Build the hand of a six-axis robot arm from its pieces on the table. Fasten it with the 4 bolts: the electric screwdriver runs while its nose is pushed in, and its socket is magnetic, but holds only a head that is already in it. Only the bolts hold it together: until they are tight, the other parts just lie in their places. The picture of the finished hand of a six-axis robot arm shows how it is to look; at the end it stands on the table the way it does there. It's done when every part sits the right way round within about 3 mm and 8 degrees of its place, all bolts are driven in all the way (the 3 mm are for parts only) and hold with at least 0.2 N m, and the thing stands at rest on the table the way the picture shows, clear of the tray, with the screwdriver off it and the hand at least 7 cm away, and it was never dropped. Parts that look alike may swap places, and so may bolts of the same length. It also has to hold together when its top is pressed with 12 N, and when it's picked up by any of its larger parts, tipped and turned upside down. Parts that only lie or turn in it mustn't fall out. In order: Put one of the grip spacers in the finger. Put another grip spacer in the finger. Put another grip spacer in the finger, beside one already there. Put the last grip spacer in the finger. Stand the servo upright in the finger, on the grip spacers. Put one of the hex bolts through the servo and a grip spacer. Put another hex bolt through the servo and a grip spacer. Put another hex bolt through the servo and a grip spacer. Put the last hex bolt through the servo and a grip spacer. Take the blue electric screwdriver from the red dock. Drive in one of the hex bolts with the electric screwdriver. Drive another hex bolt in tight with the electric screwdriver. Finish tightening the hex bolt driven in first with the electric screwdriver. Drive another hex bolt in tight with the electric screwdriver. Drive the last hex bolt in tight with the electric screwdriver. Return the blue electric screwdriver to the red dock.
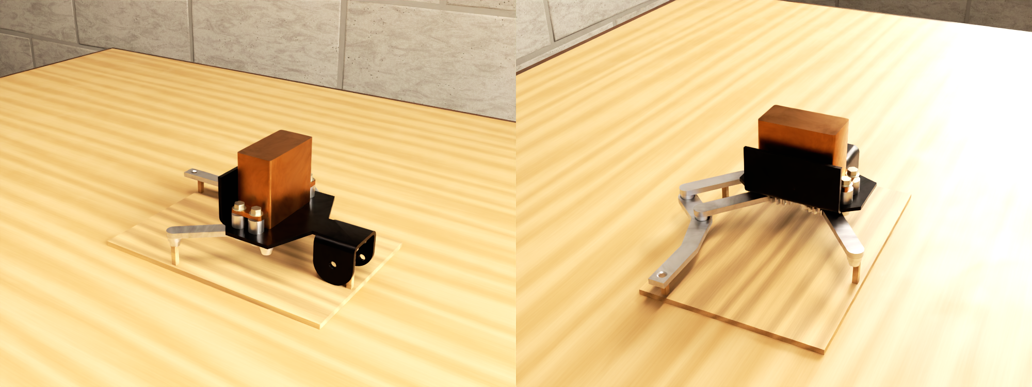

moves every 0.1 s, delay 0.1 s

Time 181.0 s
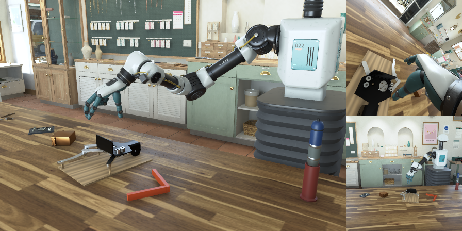C515 R440571513478597507419485443096t515487623i524606624m506606625r490540566l479539560e522554579

R504502496499481503500
R504502495499481503500
R504504495498481503500
R503504495498480504500
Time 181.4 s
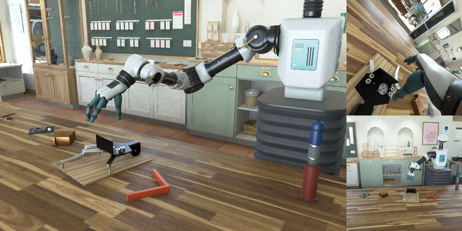C515 R441573510473596498439481423096t515487623i524606624m506606625r490540566l479539560e521549588

R503503496499480504500
R502503496499481503500
R502503495499481503500
R502503495498481503500
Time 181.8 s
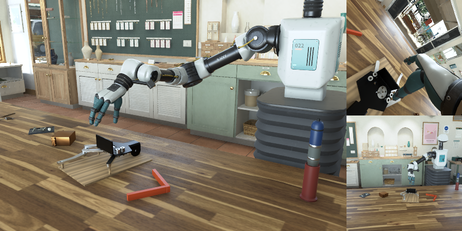C515 R441575508470595489464478409096t515487623i524606624m506606625r490540566l479539560e520544592

R502502495498481503500
R502503496499480503500
R502503496499480504500
R502503495499481504500
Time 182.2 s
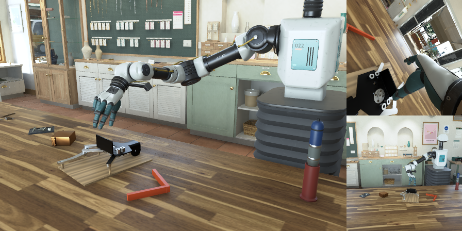C515 R442577505470593478492475404096t515487623i524606624m506606625r490540566l479539560e518543589

R502503495499481503500
R502503494500481503500
R502503495500483503500
R503502496499487503500
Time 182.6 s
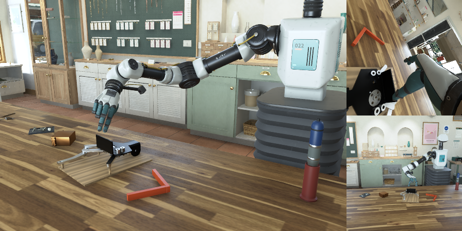C515 R442579503473591470518474405096t515487623i524606624m506606625r490540566l479539560e517544580

R503500498499490502500
R502499499
hold
hold
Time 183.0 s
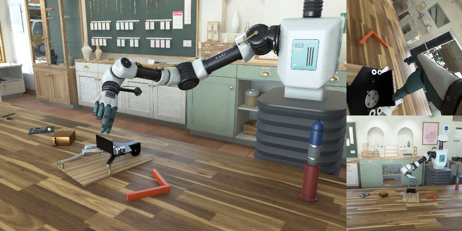C515 R442580502474591467527474407096t515487623i524606624m506606625r490540566l479539560e516544577

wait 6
B499499501
B498497501
B497495502
B496494503
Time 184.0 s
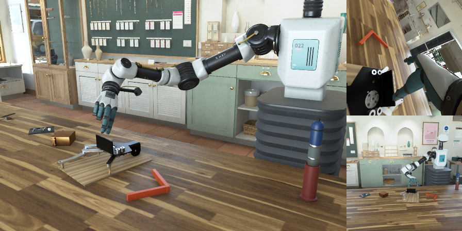C515 R442580502474591467527474407096t515487623i524606624m506606625r490540566l479539560e515544578

B494492504
B493491505
B492489506
B492488506
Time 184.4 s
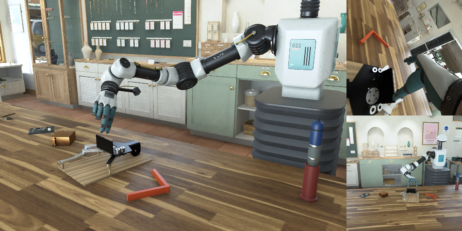C515 R441580504475591467528474408096t515487623i524606624m506606625r490540566l479539560e513544580

B491486507
B489484508
B488483509
B487482510
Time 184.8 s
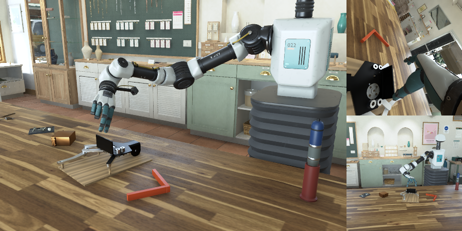C515 R439580506475591466530474408096t515487623i524606624m506606625r490540566l479539560e509544585

B486480510
B485479511
B485478511
B484476512
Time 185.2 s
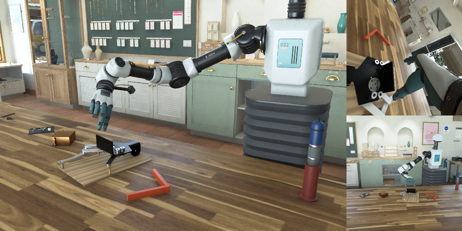C515 R436580510476591465533474409096t515487623i524606624m506606625r490540566l479539560e504544591

B482474513
B481473514
B481472514
B480471515
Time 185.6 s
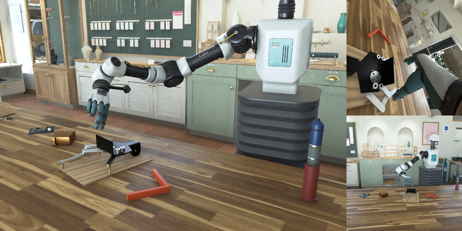C515 R432580515478591464537474411096t515487623i524606624m506606625r490540566l479539560e497544598

B479470516
B479469516
B478468516
B477467517
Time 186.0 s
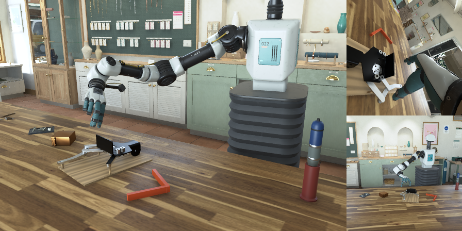C515 R428580520479591463541474412096t515487623i524606624m506606625r490540566l479539560e488544606

B477465518
B476465518
B475464518
B475463519
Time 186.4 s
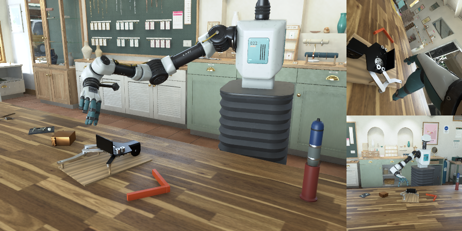C515 R422580525481591462545474415096t515487623i524606624m506606625r490540566l479539560e477544615

B475462519
B474462520
B474461520
B473461520
